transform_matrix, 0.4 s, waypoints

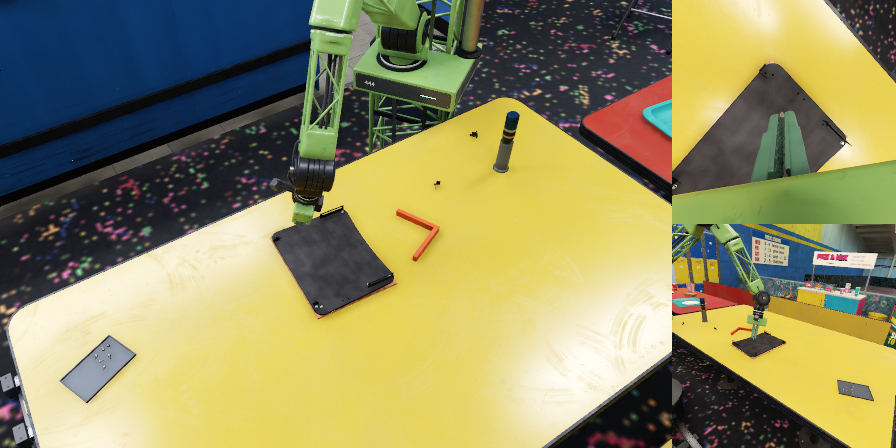R 826 -1 848, -12 -31 -94, -92 -32 22, 5. Base. Camera 1718 566 1971, -60 -31 -73, -42 90 -3
matrix: 0.370 -0.922 -0.115 0.826 -0.896 -0.321 -0.309 -0.001 0.248 0.217 -0.944 0.848; gripper: 0.005
base: 0.000 0.000 0.000

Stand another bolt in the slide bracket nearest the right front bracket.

matrix: -0.070 -0.992 -0.105 0.787 -0.972 0.092 -0.215 0.012 0.223 0.087 -0.971 0.835; gripper: 0.000
